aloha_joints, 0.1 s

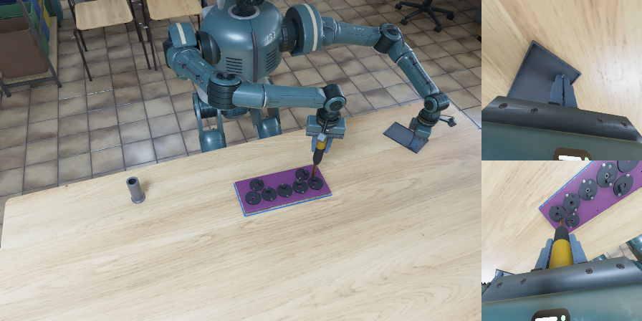R joints 101 -9 -100 71 -75 82 -77, 424 132 177, 0 1 -100, -42 -91 -1, 30. L joints 40 79 -56 75 86 -73 -138, 391 578 16, 0 0 -100, 75 -67 0, 2. Torso joints 347. Base. Camera 1074 -352 1031, -61 20 -77, 31 95 1
[0.697, 1.378, -0.970, 1.314, 1.492, -1.281, -2.401, 0.01, 1.768, -0.165, -1.744, 1.241, -1.310, 1.437, -1.336, 0.27, 0.347, 0.000, 0.000, 0.000]

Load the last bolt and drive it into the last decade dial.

[0.698, 1.378, -0.970, 1.313, 1.492, -1.282, -2.402, 0.00, 1.769, -0.165, -1.742, 1.244, -1.309, 1.438, -1.334, 0.00, 0.347, 0.000, 0.000, 0.000]
